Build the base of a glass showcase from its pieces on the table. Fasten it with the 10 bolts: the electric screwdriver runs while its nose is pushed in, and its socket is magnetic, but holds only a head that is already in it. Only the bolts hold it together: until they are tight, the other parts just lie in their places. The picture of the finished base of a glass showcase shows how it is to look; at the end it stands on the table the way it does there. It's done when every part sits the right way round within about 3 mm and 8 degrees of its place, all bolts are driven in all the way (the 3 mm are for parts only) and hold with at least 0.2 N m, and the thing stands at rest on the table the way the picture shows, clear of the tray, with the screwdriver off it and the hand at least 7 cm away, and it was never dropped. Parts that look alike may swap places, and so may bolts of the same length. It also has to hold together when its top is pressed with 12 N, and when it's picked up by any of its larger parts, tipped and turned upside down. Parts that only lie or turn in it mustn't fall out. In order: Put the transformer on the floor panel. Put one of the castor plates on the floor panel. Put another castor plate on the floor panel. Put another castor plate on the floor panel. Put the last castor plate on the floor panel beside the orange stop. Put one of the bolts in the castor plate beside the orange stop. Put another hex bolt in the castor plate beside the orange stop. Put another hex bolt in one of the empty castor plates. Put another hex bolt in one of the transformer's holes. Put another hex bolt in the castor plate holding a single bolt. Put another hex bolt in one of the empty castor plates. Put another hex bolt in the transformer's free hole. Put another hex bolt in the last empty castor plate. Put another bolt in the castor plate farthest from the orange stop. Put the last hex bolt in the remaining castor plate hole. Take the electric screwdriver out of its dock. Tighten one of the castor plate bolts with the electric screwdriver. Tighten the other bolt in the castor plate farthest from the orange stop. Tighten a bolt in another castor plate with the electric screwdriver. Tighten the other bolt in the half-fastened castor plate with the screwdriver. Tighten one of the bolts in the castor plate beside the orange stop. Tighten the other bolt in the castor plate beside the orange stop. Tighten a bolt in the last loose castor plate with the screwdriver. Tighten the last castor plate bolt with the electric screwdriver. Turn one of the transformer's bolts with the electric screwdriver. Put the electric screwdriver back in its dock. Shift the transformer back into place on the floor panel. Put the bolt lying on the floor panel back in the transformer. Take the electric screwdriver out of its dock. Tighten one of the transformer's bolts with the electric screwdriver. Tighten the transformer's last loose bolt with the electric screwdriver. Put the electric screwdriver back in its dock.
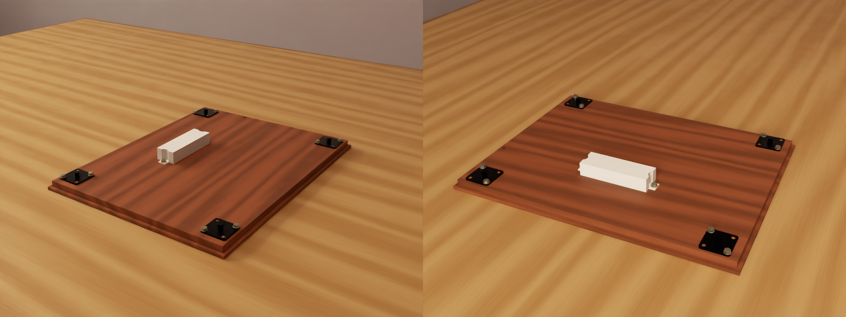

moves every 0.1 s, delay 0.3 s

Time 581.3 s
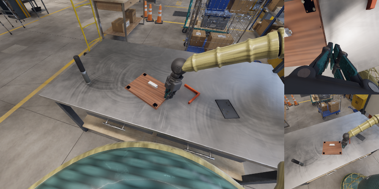C550 R542648370492600495547499412005e636526317

R483514501500487501500
R491510500500494500500
R496504500501498500500
hold
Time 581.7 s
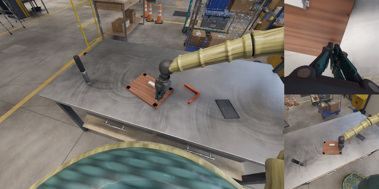C550 R529653371493599492573500432005e626532328

hold
hold
hold
hold
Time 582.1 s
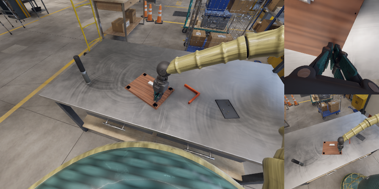C550 R527654371493600493576500435005e623534330

hold
hold
R500500500
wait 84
R499501499
R499502499
R499504499
R499505500
R500506500
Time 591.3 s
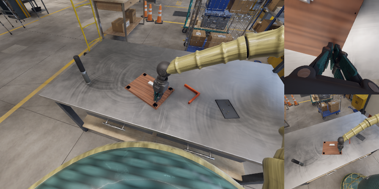C550 R527655371493600493576500435005e623534330

R500505499
R500504499
R499503500
R499503500
